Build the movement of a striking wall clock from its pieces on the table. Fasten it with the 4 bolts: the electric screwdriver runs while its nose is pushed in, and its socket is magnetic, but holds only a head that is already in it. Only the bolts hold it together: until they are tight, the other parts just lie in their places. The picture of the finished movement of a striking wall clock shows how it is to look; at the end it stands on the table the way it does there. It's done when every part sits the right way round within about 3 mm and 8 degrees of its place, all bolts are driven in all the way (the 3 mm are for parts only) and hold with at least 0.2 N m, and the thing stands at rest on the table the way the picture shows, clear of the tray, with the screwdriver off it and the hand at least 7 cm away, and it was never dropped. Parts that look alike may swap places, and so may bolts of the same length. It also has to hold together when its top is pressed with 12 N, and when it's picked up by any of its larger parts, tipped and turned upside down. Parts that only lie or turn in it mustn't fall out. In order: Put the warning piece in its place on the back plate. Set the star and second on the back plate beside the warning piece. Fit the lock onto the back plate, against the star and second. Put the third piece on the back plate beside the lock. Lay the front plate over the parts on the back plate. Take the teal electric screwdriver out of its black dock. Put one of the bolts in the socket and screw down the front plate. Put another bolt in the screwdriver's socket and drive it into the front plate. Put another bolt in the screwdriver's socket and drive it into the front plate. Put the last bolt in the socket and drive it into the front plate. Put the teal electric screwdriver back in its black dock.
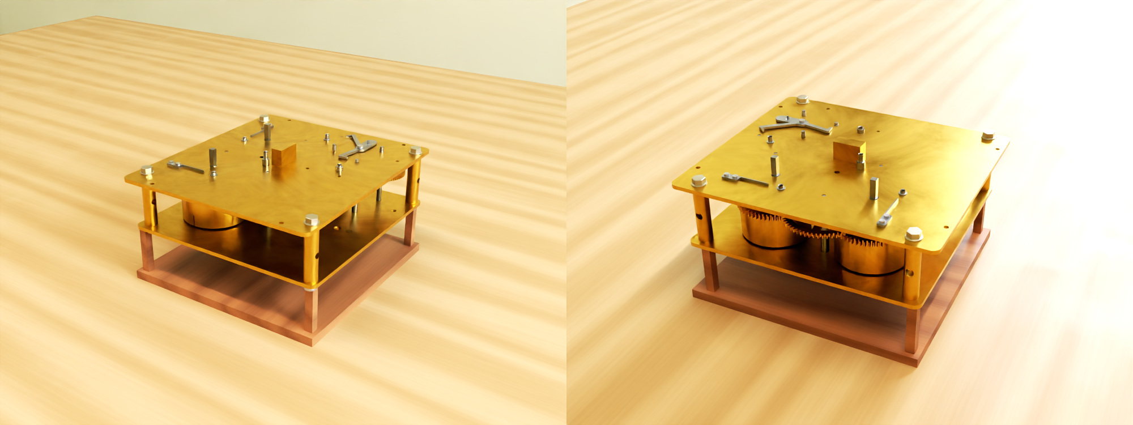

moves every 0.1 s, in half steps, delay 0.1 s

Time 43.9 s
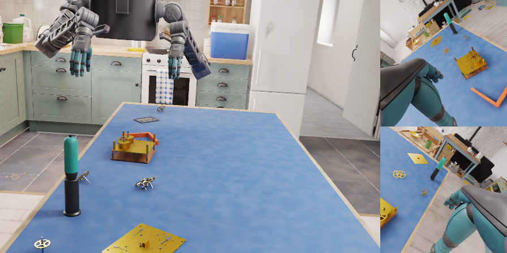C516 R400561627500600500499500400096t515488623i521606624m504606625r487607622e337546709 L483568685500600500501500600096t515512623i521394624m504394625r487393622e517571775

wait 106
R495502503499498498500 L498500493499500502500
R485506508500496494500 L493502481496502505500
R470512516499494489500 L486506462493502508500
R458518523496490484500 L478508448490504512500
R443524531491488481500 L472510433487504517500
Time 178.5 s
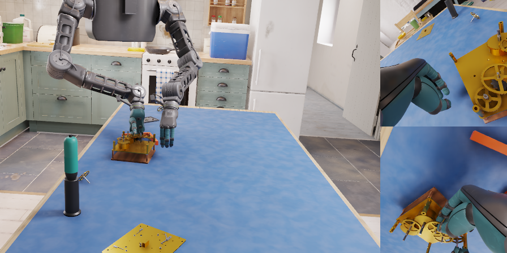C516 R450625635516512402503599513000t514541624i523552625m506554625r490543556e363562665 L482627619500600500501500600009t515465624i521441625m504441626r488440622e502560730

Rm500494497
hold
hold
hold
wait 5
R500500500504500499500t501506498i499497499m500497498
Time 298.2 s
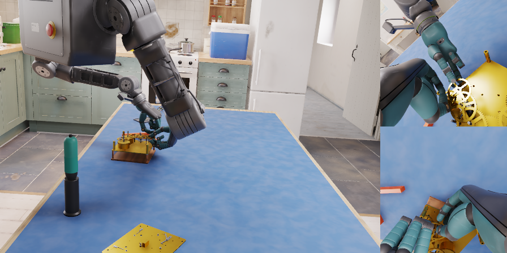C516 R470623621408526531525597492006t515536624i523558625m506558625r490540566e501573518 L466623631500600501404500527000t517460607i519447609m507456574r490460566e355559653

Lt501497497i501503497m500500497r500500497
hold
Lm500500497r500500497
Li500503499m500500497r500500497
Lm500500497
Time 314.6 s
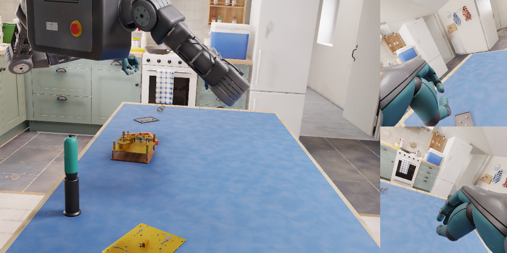C516 R518576688491591541531464588006t515536624i523558625m506558625r490540566e535552559 L427576733537591520450537422001t517465606i518441608m506456574r490460566e318558662

B559529581
B560524579
B558519576
B554515571
B549510564
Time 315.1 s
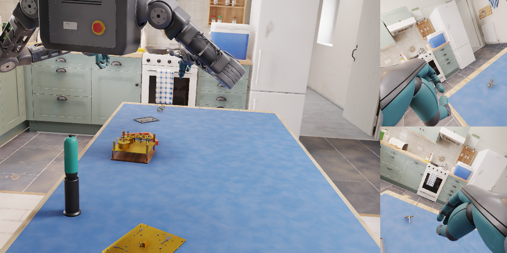C516 R489576743482591537508463593006t515536624i523558625m506558625r490540566e538552615 L389576763531591529472537412001t517465606i518441608m506456574r490460566e303558666

B543507556
B536504546
B528502536
B518501524
B509500513
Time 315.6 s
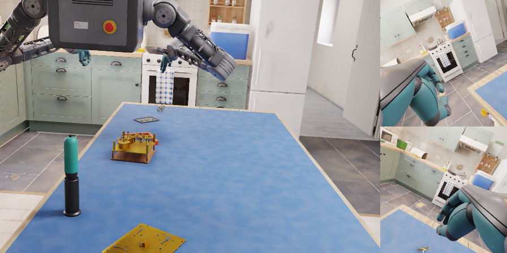C516 R466576774475591533491464593006t515536624i523558625m506558625r490540566e536552662 L364576776525591533488537408001t517465606i518441608m506456574r490460566e295558665

hold
hold
hold
hold
hold
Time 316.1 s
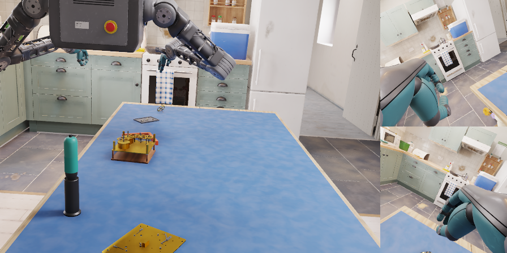C516 R464576776475591533490464593006t515536624i523558625m506558625r490540566e536552666 L362576776525591534489537408001t517465606i518441608m506456574r490460566e295559665

hold
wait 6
R502500501
R505500504498504501500
R510502507494508505500
R517504513489514509500
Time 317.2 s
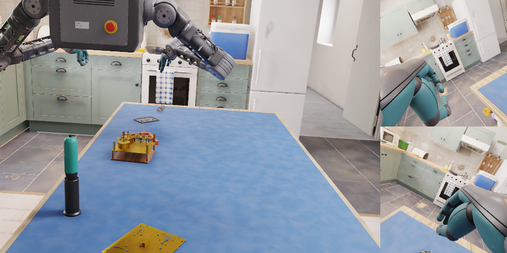C516 R465576777474591532493465594006t515536624i523558625m506558625r490540566e535552667 L362576776524591534489537408001t517465606i518441608m506456574r490460566e295559665

R524506518486520512500
R529510521481524513500
R532516520479528515500
R532520520481530515500
R530524517481530515500
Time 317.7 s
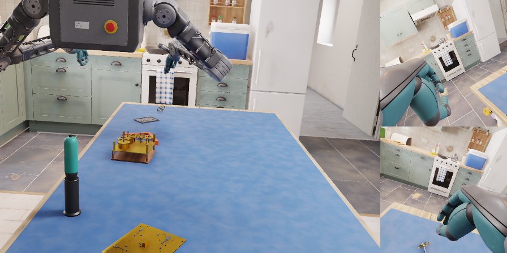C516 R472579781469592524515480597006t515536624i523558625m506558625r490540566e533554669 L362576776524591534489537408001t517465606i518441608m506456574r490460566e295559665

R531526515479528515500
R529526515480528517500
R528530512481530515500
R524534509481530515500
R524534509481530515500
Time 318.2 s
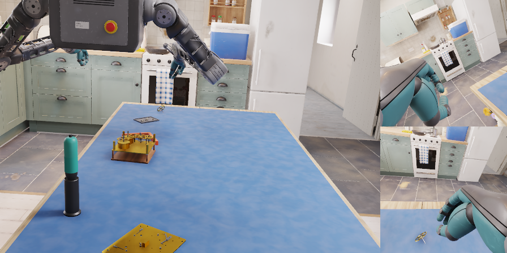C516 R479586784461591516542501591006t515536624i523558625m506558625r490540566e528558672 L362576776524591534489537408001t517465606i518441608m506456574r490460566e295559665

R525534507479530515500
R522536504480530513500
R520540502480530513500
R519544499481530513500
R517544499481530513500
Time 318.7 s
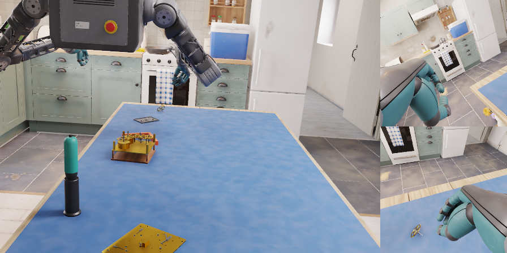C516 R484596785453588512563524574006t515536624i523558625m506558625r490540566e522562675 L362576776524591534489537408001t517465606i518441608m506456574r490460566e295559665

R515546498480530513500e481506513
R513546498480530513500
R511548497480530513500
R511552493480530513500
R509556490478530510500
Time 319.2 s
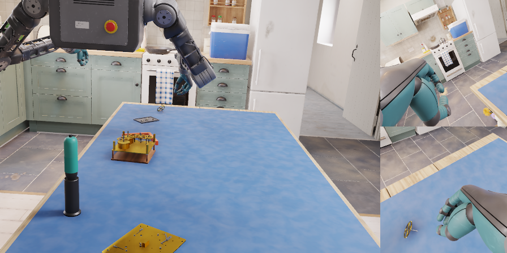C516 R488608785445583510576544548006t515536624i523558625m506558625r490540566e516564678 L362576776524591534489537408001t517465606i518441608m506456574r490460566e295558665

R509556490478530510500
R507550492481526509500
R505542491486522506500
R502532492491516503500
R502522494493510502500
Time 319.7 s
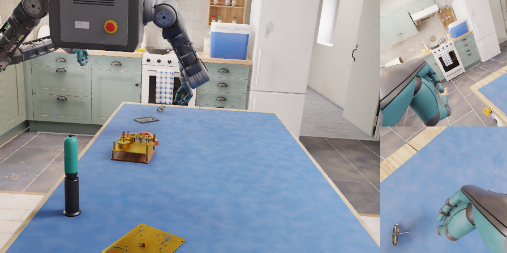C516 R489621782441580510580556521006t515536624i523558625m506558625r490540566e510566681 L362576776524591534489537408001t517465606i518441608m506456574r490460566e295558665

hold
hold
R500500500
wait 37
R500496500
R500486500
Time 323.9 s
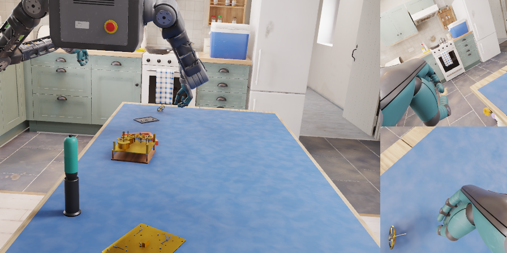C516 R489623782441580510580557518006t515536624i523558625m506558625r490540566e509567681 L362576776524591534489537408001t517465606i518441608m506456574r490460566e295558665

R503468503502496501500
R507450511504490501500
R513436519506484500500
R518428524511478499500
R517426528515472500500e530476513
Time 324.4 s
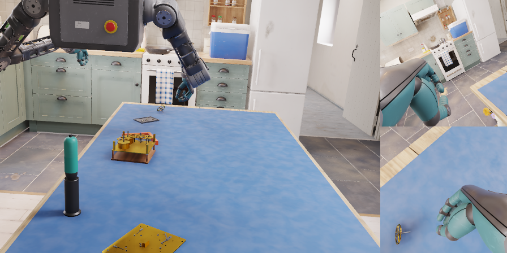C516 R491613784440580508579557524006t515536624i523558625m506558625r490540566e511565682 L362576776525591534489537408001t517465606i518441608m506456574r490460566e295558665

R516432530516470501500
R512434531517468499500
R508438528519468499500
R505440525519468499500
R504444520519470499500
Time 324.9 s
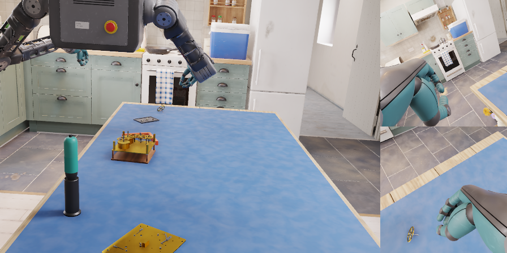C516 R494595791439579503568550553006t515536624i523558625m506558625r490540566e517559686 L362576776524591534489537408001t517465606i518441608m506456574r490460566e295559665

R501446517521470500500
R495452515521470498500
R492456512521470498500
R489456509524472497500
R484460504525474495500
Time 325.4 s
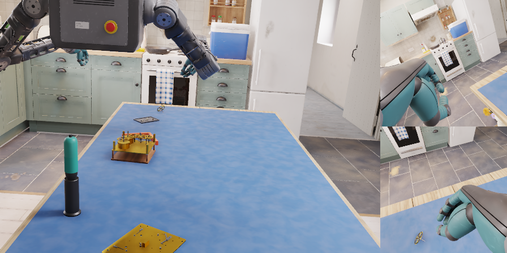C516 R494582795440580501551537578006t515536624i523558625m506558625r490540566e521556687 L362576776524591534489537408001t517465606i518441608m506456574r490460566e295559665

R480466498525474493500
R476470495526474491500
R471474491526476491500
R467480486524478488500
R462486480525478487500
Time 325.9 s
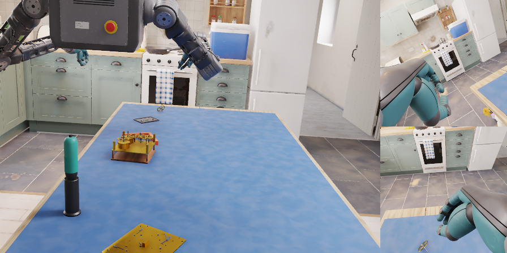C516 R488572795445584507530512595006t515536624i523558625m506558625r490540566e524557682 L362576776525591534489537408001t517465606i518441608m506456574r490460566e295559665

R461490476525478485500
R460492472526480483500
R457498468525482480500
R453504467525482480500
R452508465523482480500
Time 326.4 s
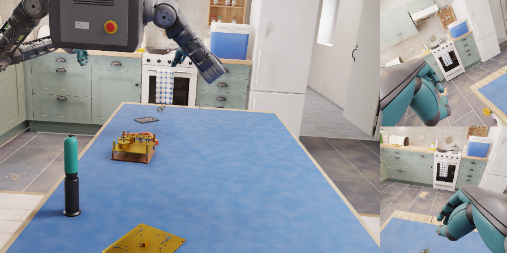C516 R477571788457589518512486598006t515536624i523558625m506558625r490540566e526559673 L362576776525591534489537408001t517465606i518441608m506456574r490460566e295559665

R452514459523484478500
R452518459521484477500
R457520462518486480500
R467516469513490483500
R478514477510492488500
